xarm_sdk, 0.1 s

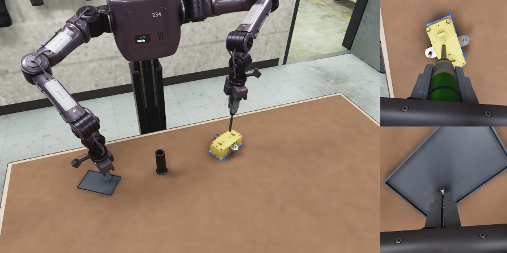R 483 -291 779, -3 6 -100, -93 -36 0, 2. L 457 254 978, -1 -5 -100, 100 0 -1, 29. Base. Camera 1359 -214 1736, -72 23 -65, 31 95 -1
right.set_servo_cartesian([482.9, -290.8, 779.4, 179.9, 3.9, -68.9])
right.set_gripper_position(14)
left.set_servo_cartesian([456.7, 253.9, 977.7, -179.5, 3.0, 89.8])
left.set_gripper_position(227)
base.move(0.0, 0.0, 0.0)

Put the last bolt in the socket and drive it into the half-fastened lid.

right.set_servo_cartesian([481.9, -285.5, 799.1, 180.2, 3.9, -66.3])
right.set_gripper_position(3)
left.set_servo_cartesian([455.1, 248.9, 977.7, -179.5, 8.8, 89.8])
left.set_gripper_position(0)
base.move(0.0, 0.1, 0.0)
